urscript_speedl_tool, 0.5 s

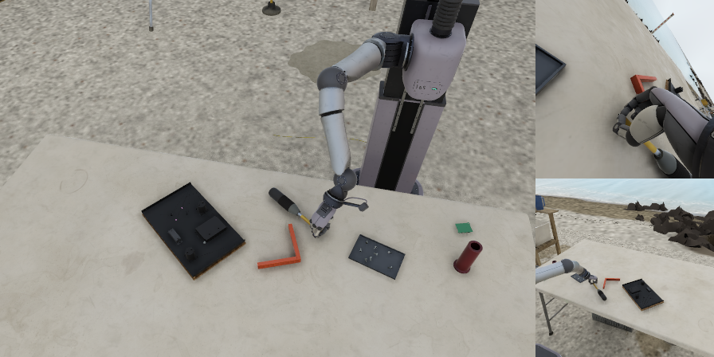R 156 1115 731, 1 100 -1, -74 0 -67, 0, tips 16 33 90, 16 45 91, 5 37 57, -9 34 51. Base. Camera 1125, -1 76 65, 100 1 0

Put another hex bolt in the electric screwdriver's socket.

speedl(in_tool([-0.002, -0.007, -0.002, 0.35, 0.12, 0.04]), a=5)
rq_move(255)
set_thumb([0.000, 0.000, 0.000])
set_index([0.000, 0.000, 0.000])
set_middle([0.000, 0.000, 0.000])
set_ring([0.000, 0.000, 0.000])
set_base([0.000, 0.000, 0.000])
